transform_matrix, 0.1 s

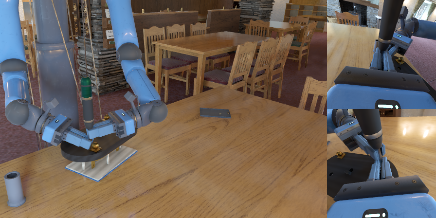R 519 -113 126, 62 69 -38, 74 -67 -1, 9. L 526 -102 161, -11 -98 -13, -99 11 1, 9. Base. Camera 1291 -403 573, -74 55 -38, 58 81 3
right matrix: 0.264 0.741 0.617 0.519 0.273 -0.671 0.689 -0.113 0.925 -0.014 -0.380 0.126; gripper: 0.009
left matrix: -0.008 -0.993 -0.114 0.526 -0.129 0.114 -0.985 -0.102 0.992 0.007 -0.129 0.161; gripper: 0.009
base: 0.000 0.000 0.000

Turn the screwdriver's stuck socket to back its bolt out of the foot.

right matrix: 0.250 0.743 0.621 0.519 0.281 -0.669 0.688 -0.112 0.927 0.003 -0.376 0.126; gripper: 0.000
left matrix: -0.014 -0.993 -0.113 0.526 -0.130 0.114 -0.985 -0.102 0.991 0.001 -0.131 0.161; gripper: 0.000
base: 0.000 0.000 -0.001
